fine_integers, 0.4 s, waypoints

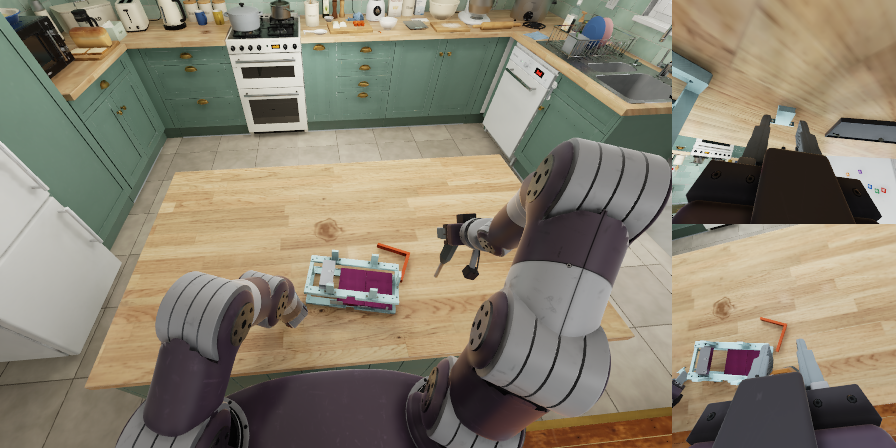R 470 -350 350, 64 -1 -77, -1 -100 0, 35. L 474 152 29, 56 33 -76, -50 87 0, 38. Base. Camera 20 -8 952, 64 -6 -76, -9 -100 0
47023,-35032,35021,29471,-196,10704,3545,47430,15236,2945,-6313,23683,2367,3774,0,0,0

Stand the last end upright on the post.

47007,-35010,35087,29474,-186,10662,3144,47378,15233,2272,-6308,23696,2393,3775,-3,13,1
